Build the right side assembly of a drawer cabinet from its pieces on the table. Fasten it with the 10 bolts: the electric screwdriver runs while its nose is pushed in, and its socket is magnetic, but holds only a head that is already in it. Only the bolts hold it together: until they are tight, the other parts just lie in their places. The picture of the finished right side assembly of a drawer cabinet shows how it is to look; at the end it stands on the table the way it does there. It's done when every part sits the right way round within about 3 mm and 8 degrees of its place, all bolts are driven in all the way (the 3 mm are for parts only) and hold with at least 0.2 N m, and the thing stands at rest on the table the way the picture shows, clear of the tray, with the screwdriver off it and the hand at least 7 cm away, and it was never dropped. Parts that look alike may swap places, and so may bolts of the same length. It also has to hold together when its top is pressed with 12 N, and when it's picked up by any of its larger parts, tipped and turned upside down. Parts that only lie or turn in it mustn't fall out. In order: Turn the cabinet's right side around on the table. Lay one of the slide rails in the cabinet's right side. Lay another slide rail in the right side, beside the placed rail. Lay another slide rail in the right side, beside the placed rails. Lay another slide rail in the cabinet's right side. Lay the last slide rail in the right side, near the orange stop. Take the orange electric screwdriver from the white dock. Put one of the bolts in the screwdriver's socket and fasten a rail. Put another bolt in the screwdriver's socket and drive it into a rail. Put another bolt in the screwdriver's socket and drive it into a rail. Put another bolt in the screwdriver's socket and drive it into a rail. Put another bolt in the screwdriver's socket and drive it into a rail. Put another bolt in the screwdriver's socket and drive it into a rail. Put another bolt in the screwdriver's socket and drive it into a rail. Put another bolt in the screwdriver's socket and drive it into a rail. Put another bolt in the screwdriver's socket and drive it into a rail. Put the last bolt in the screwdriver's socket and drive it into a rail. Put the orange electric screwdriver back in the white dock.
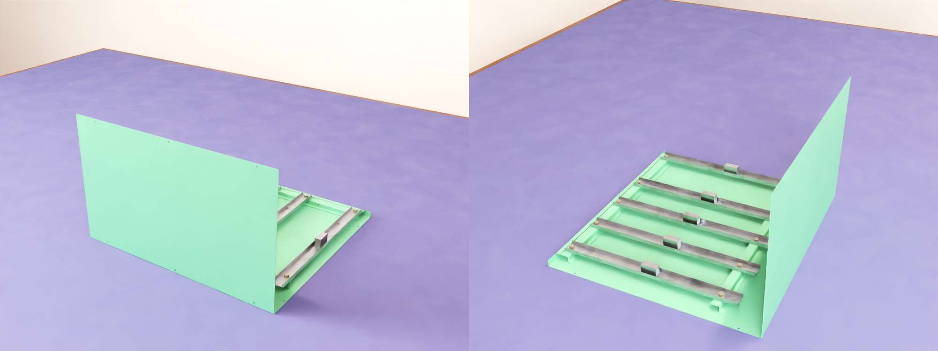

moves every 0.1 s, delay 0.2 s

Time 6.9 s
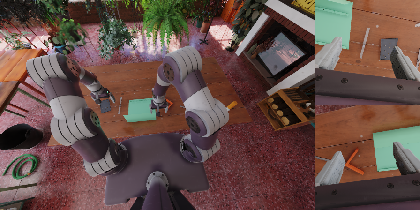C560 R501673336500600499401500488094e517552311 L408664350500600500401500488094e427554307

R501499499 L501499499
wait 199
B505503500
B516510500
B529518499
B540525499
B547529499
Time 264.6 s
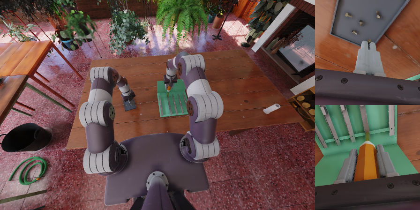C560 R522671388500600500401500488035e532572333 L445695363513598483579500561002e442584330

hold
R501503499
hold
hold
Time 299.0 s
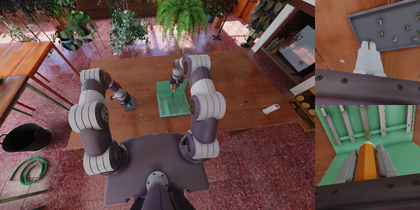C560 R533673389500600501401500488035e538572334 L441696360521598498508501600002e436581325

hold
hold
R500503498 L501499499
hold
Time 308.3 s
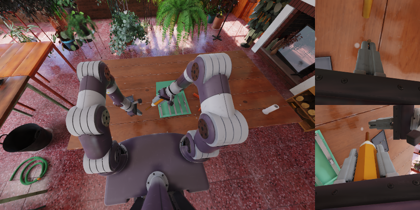C560 R493658344436577493424436491035e536555310 L466689338541591505513500401002e443569320

hold
R500499499
hold
hold
hold
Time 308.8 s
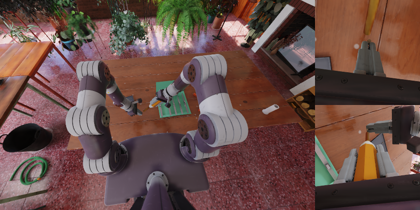C560 R491659343436577493424436491035e535556311 L466689338542591505513500401002e443568320

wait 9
R500499498
R497502495
R494504492
R494503493
R496502497 L500498499
R497502499
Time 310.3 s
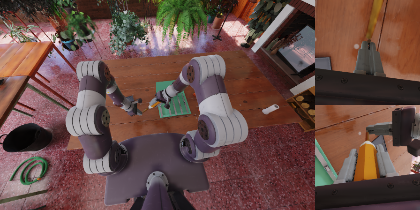C560 R489661341436577493424436491035e534557310 L466689338542591505513500401002e443568320

R498502499
R498501498
R497502498 L501499499
R496503498
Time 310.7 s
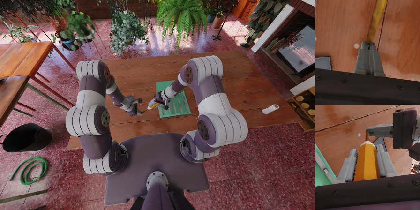C560 R488662341436577493424436491035e533558311 L466689338541591505513500401002e443568320

R496503498
R497502498
R498502498
hold
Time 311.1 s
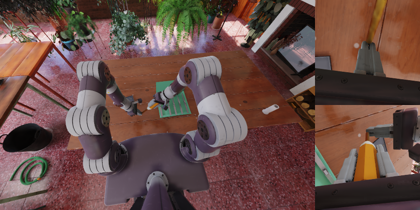C560 R487663341437577493424436490035e533558311 L466689338541591505513500401001e443569320

hold
R499500498
R499499498
R499498499
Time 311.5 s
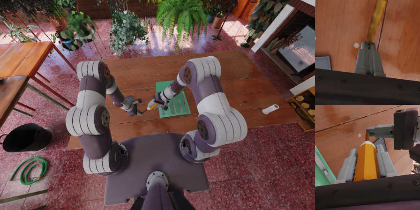C560 R488663341437577493423437490035e533558311 L466689338541591505513500401001e443568320

R499498499
R499498499
hold
hold
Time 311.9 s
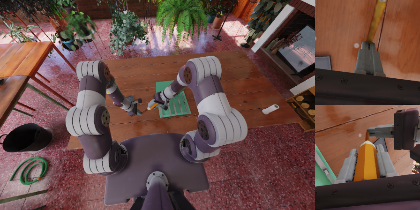C560 R488663341437578493423437490035e533558311 L466689338541591505513500401001e443568320

hold
hold
hold
hold
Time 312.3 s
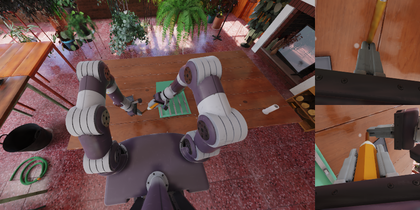C560 R488663341437578493423437490035e533558311 L466689338541591505513500401001e443568320

hold
hold
hold
L502499499500500500514
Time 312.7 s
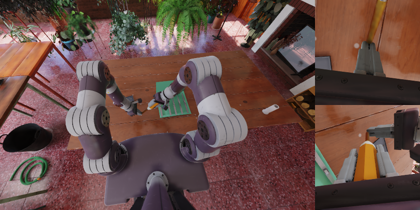C560 R488663341437578493423437490035e533558311 L466689338541591505513500401001e443568320

L502499499500500500510
hold
hold
R506496501 L497502500501503500500
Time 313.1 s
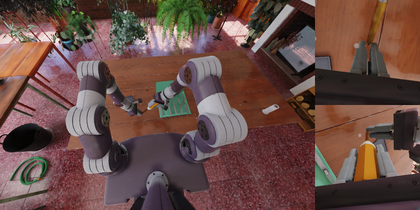C560 R487663341436577493424436490035e533558311 L466689338541591505513499401010e443568320

R515490506500500499500 L491507501503507500500
R526489515500500496500 L488509503507515502500
R535493526501500492500 L488506504511525504500
R540498535501500488500 L488503507514533506540
